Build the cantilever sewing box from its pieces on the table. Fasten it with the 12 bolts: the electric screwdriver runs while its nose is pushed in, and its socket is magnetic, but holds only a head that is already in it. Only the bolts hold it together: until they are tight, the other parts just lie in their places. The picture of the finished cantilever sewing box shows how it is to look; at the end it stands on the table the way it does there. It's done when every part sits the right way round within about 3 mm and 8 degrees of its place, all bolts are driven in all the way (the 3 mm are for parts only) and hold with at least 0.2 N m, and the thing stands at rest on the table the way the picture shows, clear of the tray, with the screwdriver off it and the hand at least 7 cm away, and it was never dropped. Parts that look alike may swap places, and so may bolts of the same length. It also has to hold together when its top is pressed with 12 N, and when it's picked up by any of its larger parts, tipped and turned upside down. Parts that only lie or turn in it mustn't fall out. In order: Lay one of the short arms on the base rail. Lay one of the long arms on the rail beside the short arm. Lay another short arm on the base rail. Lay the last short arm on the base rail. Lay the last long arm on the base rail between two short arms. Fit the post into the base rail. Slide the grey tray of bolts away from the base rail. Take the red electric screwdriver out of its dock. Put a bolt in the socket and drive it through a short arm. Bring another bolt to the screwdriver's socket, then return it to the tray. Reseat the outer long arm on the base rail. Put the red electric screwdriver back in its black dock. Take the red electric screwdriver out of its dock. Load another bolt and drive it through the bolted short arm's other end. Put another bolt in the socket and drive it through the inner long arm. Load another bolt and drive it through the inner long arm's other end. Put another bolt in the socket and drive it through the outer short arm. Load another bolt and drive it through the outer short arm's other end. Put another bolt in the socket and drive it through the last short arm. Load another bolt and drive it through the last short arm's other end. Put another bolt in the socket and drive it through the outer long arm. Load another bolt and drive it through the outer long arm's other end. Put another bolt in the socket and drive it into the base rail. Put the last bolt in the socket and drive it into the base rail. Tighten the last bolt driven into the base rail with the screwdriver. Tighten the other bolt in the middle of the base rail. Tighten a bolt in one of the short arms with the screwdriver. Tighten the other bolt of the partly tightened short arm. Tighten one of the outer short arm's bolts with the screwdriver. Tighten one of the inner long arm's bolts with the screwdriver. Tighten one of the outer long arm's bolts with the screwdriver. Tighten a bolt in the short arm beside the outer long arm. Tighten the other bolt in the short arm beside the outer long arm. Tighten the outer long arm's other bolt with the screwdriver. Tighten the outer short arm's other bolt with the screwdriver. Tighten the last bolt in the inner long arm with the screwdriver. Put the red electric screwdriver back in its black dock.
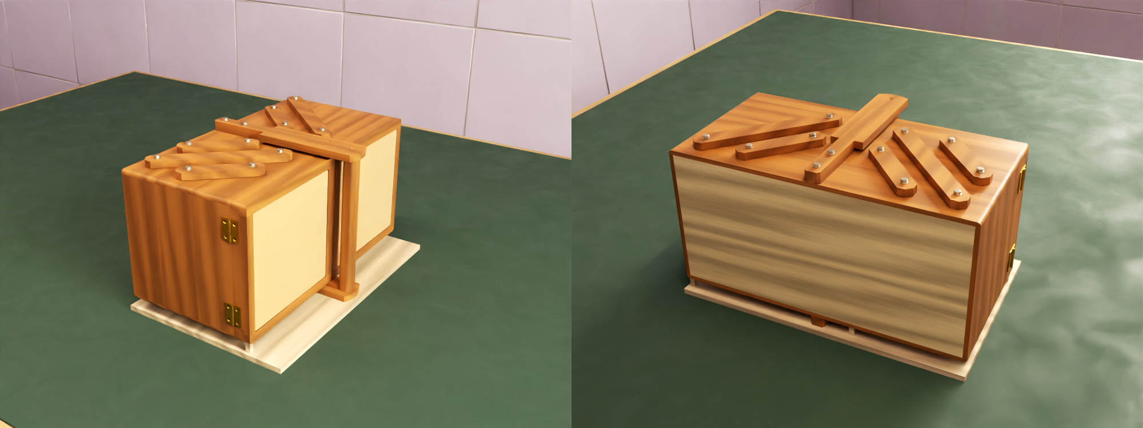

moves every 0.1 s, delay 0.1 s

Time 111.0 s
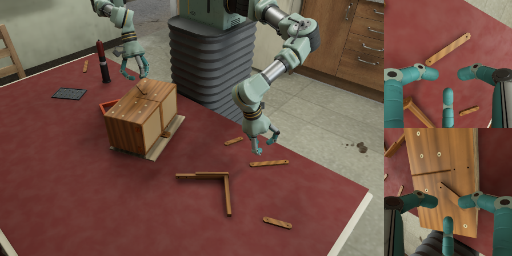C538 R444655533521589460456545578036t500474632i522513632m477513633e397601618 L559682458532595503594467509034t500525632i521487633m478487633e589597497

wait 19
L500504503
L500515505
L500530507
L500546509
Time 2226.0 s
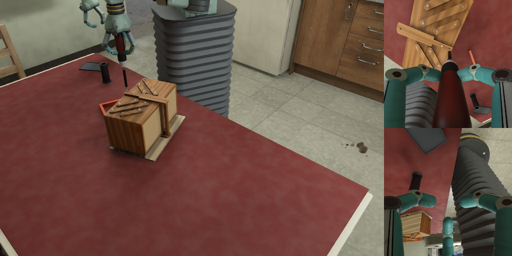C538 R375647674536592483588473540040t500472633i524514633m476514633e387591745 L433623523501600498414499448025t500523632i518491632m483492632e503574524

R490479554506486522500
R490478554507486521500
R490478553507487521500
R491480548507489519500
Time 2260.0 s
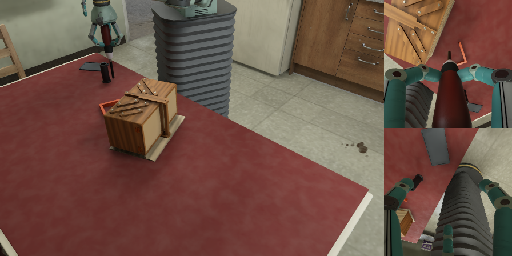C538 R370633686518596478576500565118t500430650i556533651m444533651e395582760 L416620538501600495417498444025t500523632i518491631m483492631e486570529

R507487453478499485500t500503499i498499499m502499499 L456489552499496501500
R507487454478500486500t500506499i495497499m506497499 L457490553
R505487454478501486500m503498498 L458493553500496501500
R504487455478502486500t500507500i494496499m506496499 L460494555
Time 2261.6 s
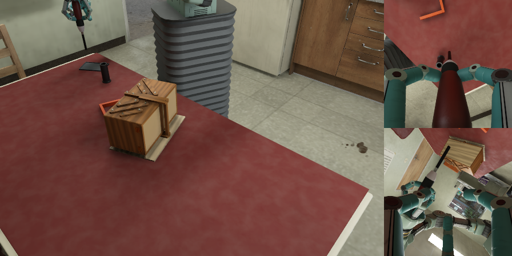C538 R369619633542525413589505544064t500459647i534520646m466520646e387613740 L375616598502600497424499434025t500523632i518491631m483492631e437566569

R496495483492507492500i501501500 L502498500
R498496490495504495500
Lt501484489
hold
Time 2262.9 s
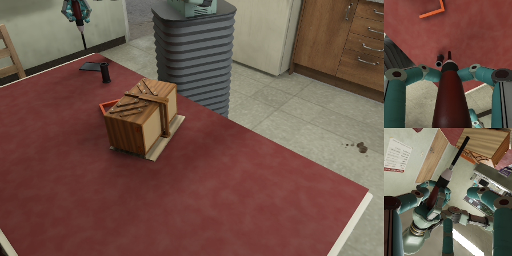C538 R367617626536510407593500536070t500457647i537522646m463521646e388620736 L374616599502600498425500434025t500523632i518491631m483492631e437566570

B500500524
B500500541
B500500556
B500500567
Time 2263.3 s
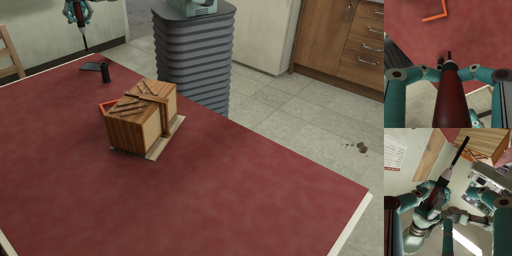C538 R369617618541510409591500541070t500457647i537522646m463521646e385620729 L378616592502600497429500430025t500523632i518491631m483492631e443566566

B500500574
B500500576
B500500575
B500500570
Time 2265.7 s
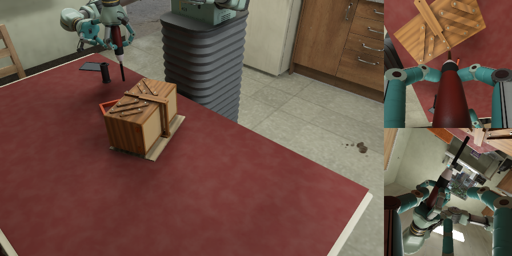C538 R413617542572510432569500573070t500457647i537522646m463521646e384620652 L431616521503600499461500408025t500523632i518491631m483492631e500566523

hold
hold
hold
hold
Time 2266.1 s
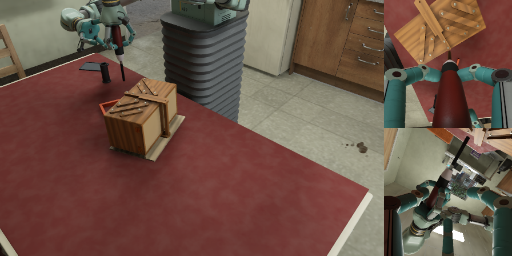C538 R412617543572510432569500573070t500457647i537522646m463521646e384620652 L431616522503600498461500408025t500523632i518491631m483492631e500566523

hold
hold
hold
hold
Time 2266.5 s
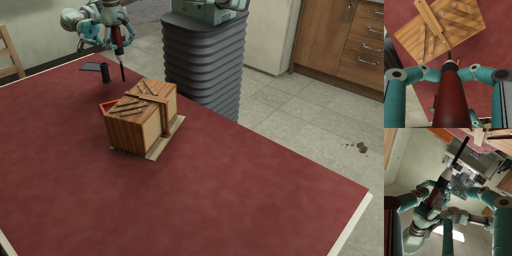C538 R412617543572510432569500573070t500457647i537522646m463521646e384620652 L431616522503600499461500408025t500523632i518491631m483492631e500566523

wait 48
R505502499 L502500501t501484488
R508506496 L502504502
R515513491 L503511503
R522520486 L504517504
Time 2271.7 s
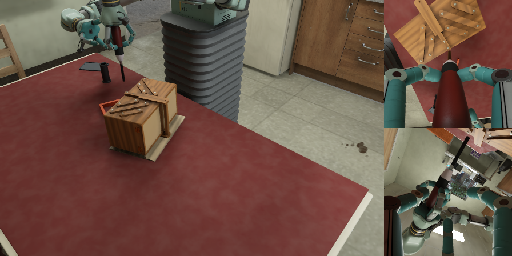C538 R413618543572510432569500573070t500457647i537522646m463521646e384621652 L431616522503600498461500408025t500523632i518491631m483492631e500566523

R524522485 L504519504
R522520487500500501500 L504517504
R516513491 L503511503499500501500
hold
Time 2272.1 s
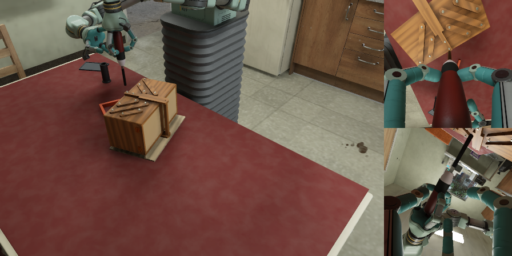C538 R419624538572510432569500573070t500457647i537522646m463521646e387625648 L432622523503600499461500408025t500523632i518491631m483492631e501570521

R505502499
hold
hold
hold
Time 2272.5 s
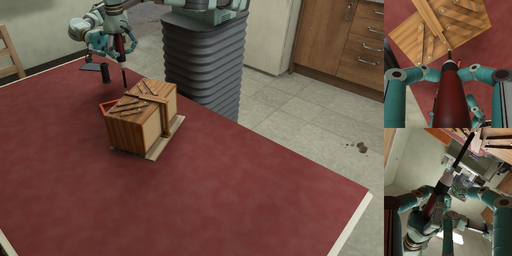C538 R421626537572510432569500573070t500457647i537522646m463521646e387626647 L432624523502600498461499408025t500523632i518491631m483492631e501571520

hold
hold
hold
hold
hold
Li482514484
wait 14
Lm513510489
hold
hold
hold
hold
hold
L502499501500496500500
L502500500500485500500
L502502499501471500500
L502504498501458500500
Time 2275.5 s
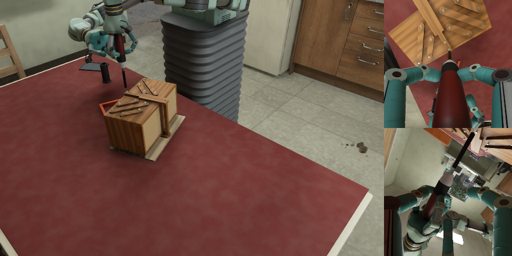C538 R421626537572510432569500573070t500457647i537522646m463521646e387626647 L432624523502600498467499406025t500523632i518491631m483492631e501572520

L502505497501452500500
L502506498500454500500
L502505499500463500500
L502504500500479500500
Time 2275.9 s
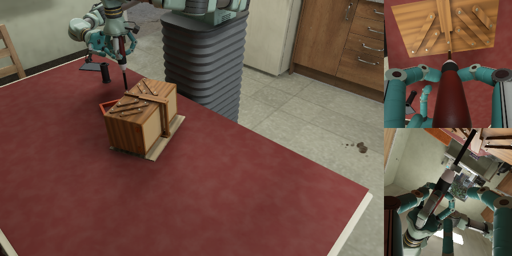C538 R420626537572510432569500573070t500457647i537522646m463521646e387626647 L432626522503600500512500401025t500523632i518491631m483492631e501575520

L503503501500499500500
L503502501500525500500
L504500501500547500500
L504499501500561500500
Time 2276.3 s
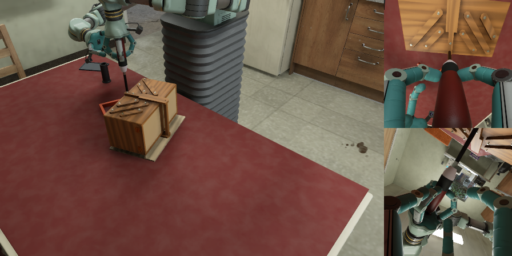C538 R421626537572510432569500573070t500457647i537522646m463521646e387626647 L432628522503600500513500401025t500523632i518491631m483492631e501575519

L504499500500568500500
L504499500500570500500
L504499499500569500500e503497499
L504499499500562500500
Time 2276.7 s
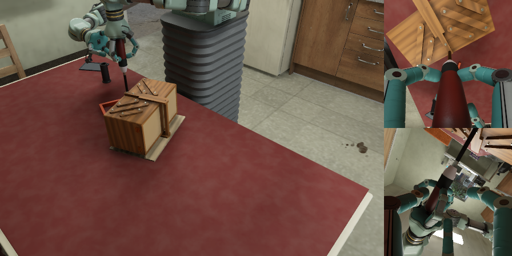C538 R421626537572510432569501573070t500457647i537522646m463521646e387626647 L433628522503600498455500410025t500523632i518491631m483492631e502573519

L503500500500544500500i482513485
Rm502495500 L502500501500509501500
L501500502500475501500
L500500502500451500500
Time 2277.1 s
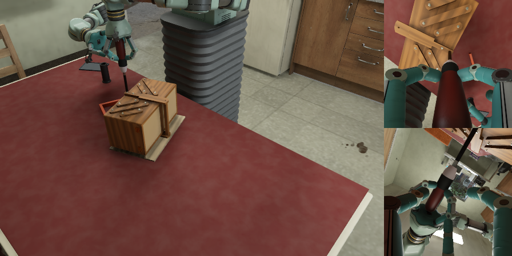C538 R421626537572510432569501573071t500457647i537522646m462522646e387625647 L433628522501600497417500444025t500523631i517491631m483492631e503572519

Rm500501500 L499500502500446500500
L499500502500459500500
Rm496506502 L499500503500475500500
Rm494506502
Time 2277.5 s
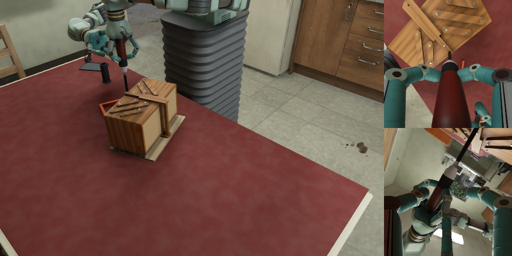C538 R420626538572510432569500573067t500457647i537522646m467518645e387626648 L433628522501600499451499413025t500523631i518491631m483492631e503574519

Rm498501500 L501500501
hold
Rm501499500 L501500500500499500500
hold
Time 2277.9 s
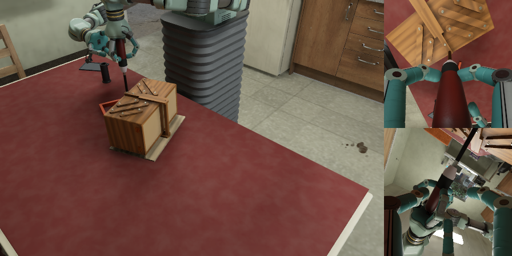C538 R421626537572510432569500573071t500457647i537522646m462522647e387625647 L433628522502600498460499408025t500523631i518491631m483492631e502574519

hold
hold
hold
hold
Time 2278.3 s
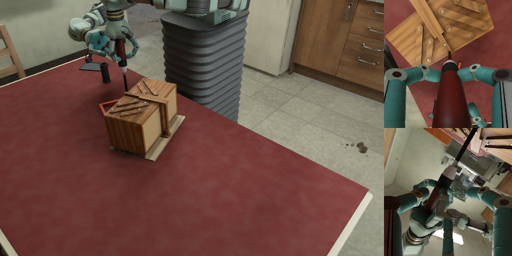C538 R421626537572510432569500573071t500457647i537522646m462522647e387625647 L432628522502600498461499408025t500523631i517491631m482492631e502574519

hold
hold
hold
Li482514485
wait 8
Lm514509490
hold
L502500501
L502501501
L502503501
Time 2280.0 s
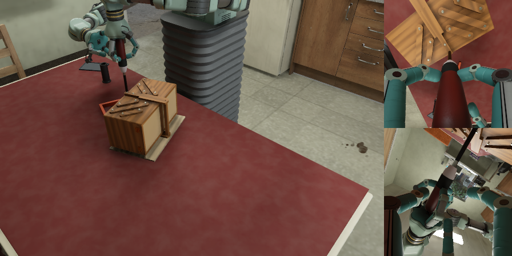C538 R421626537572510432569500573071t500457647i537522646m462522647e387625647 L432628522502600498461499408025t500523631i518491631m483492631e502574519

L501505501
L501505500
Lt500484489m514509489
hold
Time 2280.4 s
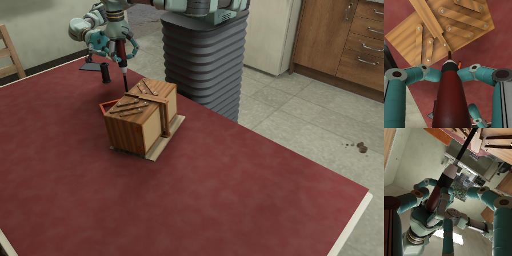C538 R421626537572510432569501573071t500457647i537522646m462522647e387625647 L432629522502600498461499408025t500523631i518491631m483492631e502575519

hold
hold
L502500501
L502499501
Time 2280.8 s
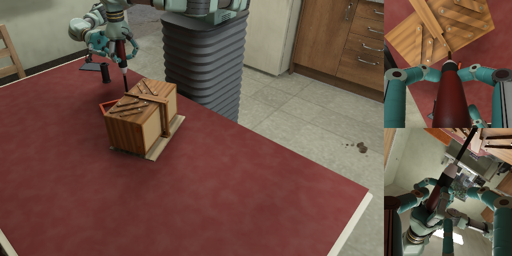C538 R421626537572510432569501573071t500457647i537522646m462522647e387625647 L432629522502600498461499408025t500523631i518491631m483492631e502575519

L502498501
L502498500
hold
hold
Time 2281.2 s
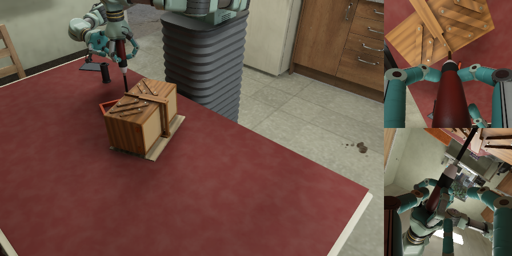C538 R421626537572510432569500573071t500457647i537522646m462522647e387625647 L433628522502600498461499408025t500523631i518491631m483492631e502574519

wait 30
Li482514484
hold
hold
hold
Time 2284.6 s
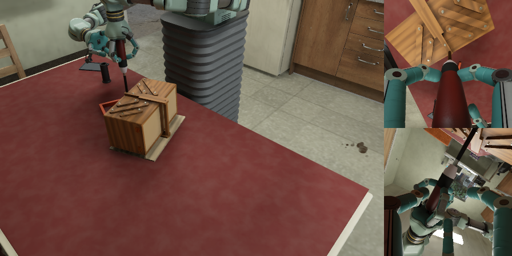C538 R421626537572510432569500573071t500457647i537522646m462522647e387625647 L433628522502600498461499408025t500523631i518491631m483492631e502574519

hold
hold
hold
hold
hold
hold
Lm515508489
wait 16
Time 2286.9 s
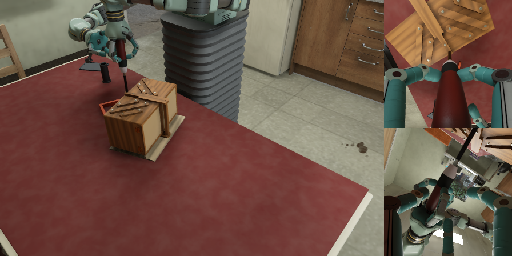C538 R421626537572510432569500573071t500457647i537522646m462522647e387625647 L433628522502600498461499408025t500523631i518491631m483492631e502574519

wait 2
R503499499
R508501495
R514504490
R521509483 L502501501m514509489
R526513478 L502503501
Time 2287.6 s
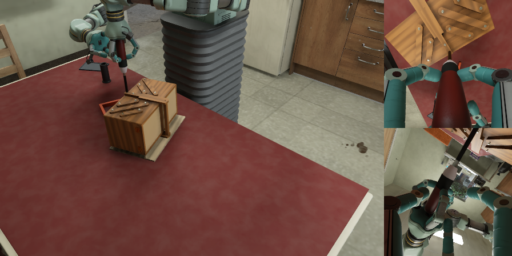C538 R422627535572510432569501573071t500457647i537522646m462522647e388626646 L433628522502600498461499408025t500523631i518491631m483492631e502574519

R530515474 L502504501
R529515474500500500500t500501500i499499500m501499500 L502504501
R526513478t500509498i489494498m511493497
R520510483t500520495i476486493m524486492 L501503501
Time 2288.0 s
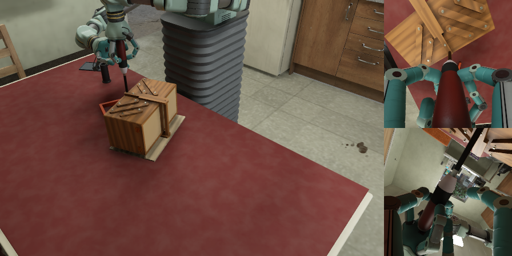C538 R430631528573510432568500573069t500457647i537521646m463522647e391629639 L433629522502600498461499408025t500523631i518491631m483492631e502575519

R513506490500500500500t500529490i466480484m534480484
Rt500495502i506503502m494504502
Rt500490503i517509506m482509506 Lm514509490
Rt500498502i506502505m492501505 L500502502
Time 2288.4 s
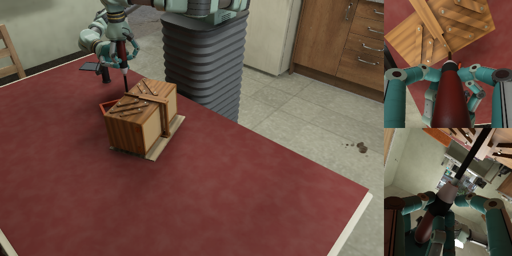C538 R433633524572510432569501573038t500467645i521512643m480514642e394630635 L433629522502600498461499408025t500523631i518491631m483492631e502575519

Rt500511498i488493497m510492498 Lt500485490i483513485
Rt500523493i473485488m524483489 L501503501
R501499501t500529488i468482480m530479481 L501498500t500484490i482513485
Ri478487486m521485486 Li482513484
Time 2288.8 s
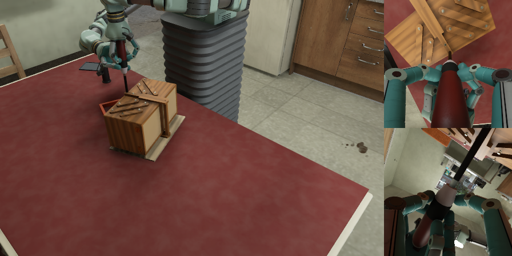C538 R434634524572510432568500573029t500468646i515509642m487511642e394631635 L433629523502600498461499408025t500523631i518491631m483492631e502575519

Rt500529487i483486489m518485488 Lt500484489
Rt500530487i488486492m512486491
Ri489486492m511485491 Li482514484
Rt500526489i492486493m509486492
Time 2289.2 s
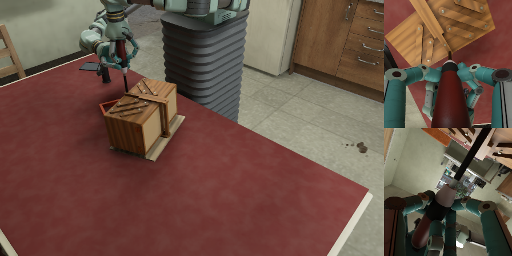C538 R434634524572510432568501573022t500468646i508509640m492510640e394631635 L433629522502600498461499408025t500523631i518491631m483492631e502575519

Rt500520493i499489498m502489497
Rt500514496i506493502m494493501
Rt500511497i510495503m490495503
R501499502t500508498i512499504m488497504 L501501500
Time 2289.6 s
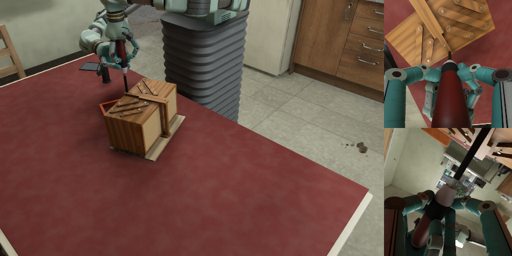C538 R434634524573510432568501573024t500467646i510508642m490510642e394631635 L433629522502600498461499408025t500523631i518491631m483492631e502575519

R501498503t500507499i512501504m488499504 L501503500
R501497504t500506499i510502504m491500503 L501506500
Rt500505498i504502501m494501501
Rt500505499i501503500m495501501 Li482513485
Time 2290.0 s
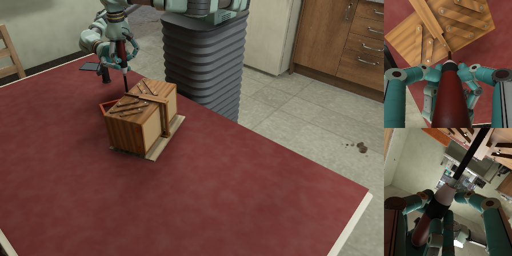C538 R434634524573510432568501573036t500465647i521510646m483511645e394631635 L433629522502600498460499408025t500523631i518491631m483491631e502575519

Rt500505499m496501501
R501497502t500502499i500502501m496501502 L501504500
Rt500507498i496498499m502498500 Lt500484490
Rt500517495i484491493m513491494
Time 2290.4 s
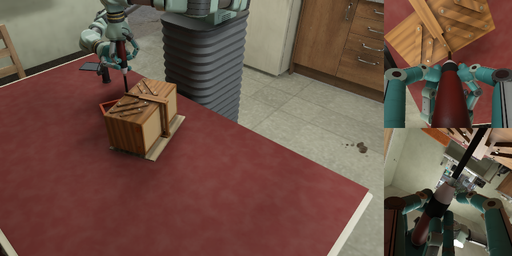C538 R434634525573510432568500573040t500463647i521512646m481512645e394631635 L433629522502600498460499408025t500523631i518491631m483491631e502575519

Rt500527490i474485484m524485485
Rt500531486i473484480m527484480 L501504500i481513484
Rt500531486i482488487m521485484
Rt500533485i482486487m512485490
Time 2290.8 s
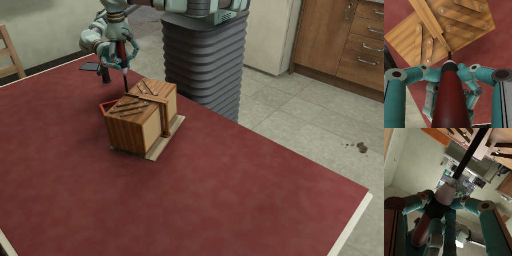C538 R434634524573511432568500573020t500466647i509507641m496508639e394631635 L433630522502600498461499408025t500522631i518491631m483491631e502575519

Rt500531486i483486487m510485491 L502504500
Ri483485487m509484491
hold
Ri483484486m509483491
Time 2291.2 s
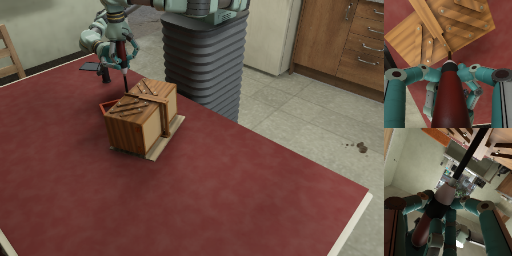C538 R434634525573511432568500573020t500466647i509507641m496508640e394631635 L433630522502600498460499408025t500522631i518491631m483491631e502575519

R501497502t500532486i484484486m508482491
hold
hold
Rm507482491 L501505500
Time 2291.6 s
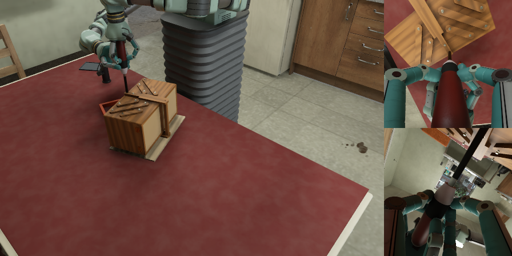C538 R434634525573510432568500573020t500466647i509507641m496508640e394631635 L433630522502600498460499408025t500522631i518491631m483491631e502575519

Ri485484486
R501497502m506481491
Rt500532485i485483487m506481492
Rm505481492
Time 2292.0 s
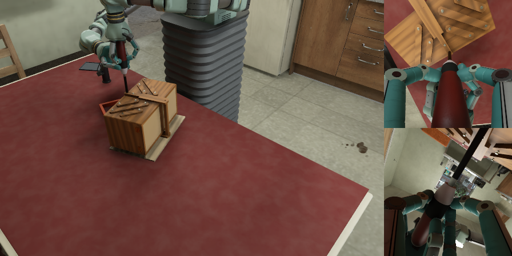C538 R434634525573511432568500573020t500466647i509507641m495508640e394631635 L433630522502600498460499408025t500522631i518491631m483491631e502575519

Rm504481493
R500497502500500500500i486484488 Lm515509489
Rm503481493
hold
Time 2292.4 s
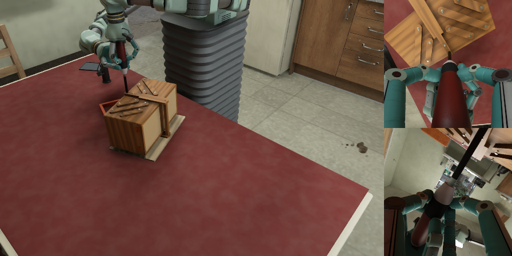C538 R434634525573511432568500573020t500465647i509506642m495507641e394631635 L433630522502600498460499408025t500522631i518491631m483491631e502575519

Ri487483487m502481493
hold
Ri488483488m501481494
hold
Rt500534484m500481494
Rm500480494
Ri489483488m499480494
Rt500531486i488487489m501485495 L501503500
Rt500515496i495493496m502495499 L501501500
Rt500499500i501500500m499500500 L501499500
R501496502t500498500i502501500m498501500 L501498501
Rt500501500i499500500m500499500 L501498501
R501497501t500501499i501500500m499500500 L501498501
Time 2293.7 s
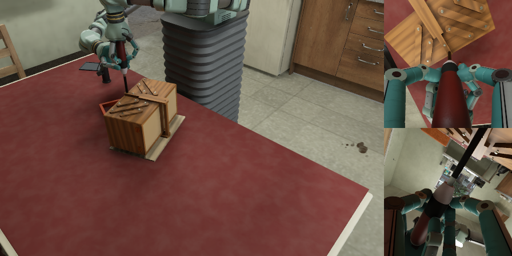C538 R434634525573510433568500574024t500461647i510507642m494508641e394631635 L432630522502600498461499408025t500522631i518491631m483492631e502575519

Rt500498499i503502500m496502500
Rt500489499i523513503m474512504
R501498502t500485499i527515504m466516504
Rt500490500i522512503m474512504
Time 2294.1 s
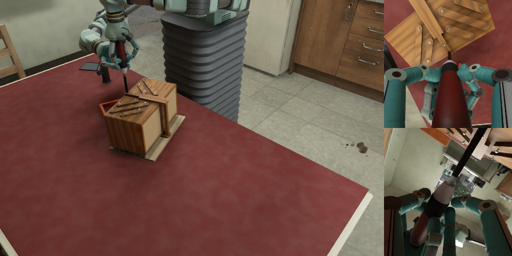C538 R434634525573510432568500573034t500458647i515510643m488510642e394630635 L432629522502600498461499408025t500522631i518491631m483492631e502575519

Rt500499500m488505502
Rt500506500i504502501m496501501
Rt500508500m499500501
Rt500506500
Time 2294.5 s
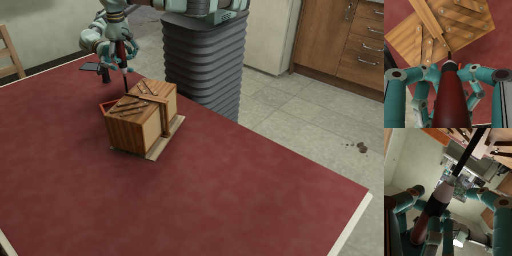C538 R434634525573510432568500573073t500451646i536521646m463522646e394630636 L432629522502600498461499408025t500522631i518491631m483492631e502575519

Lt500485490
hold
hold
hold
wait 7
